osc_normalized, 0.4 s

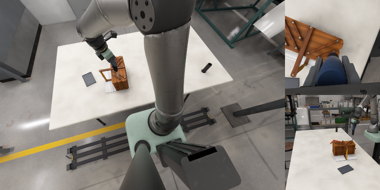R 451 190 341, 9 -21 -97, -92 -40 0, 34. Base. Camera -11 134 802, 39 -11 -91, -28 -96 0

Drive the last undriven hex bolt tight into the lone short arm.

[0.011, -0.027, -0.018, 0.000, 0.000, 0.000, 0.56, 0.000, 0.000, 0.000]
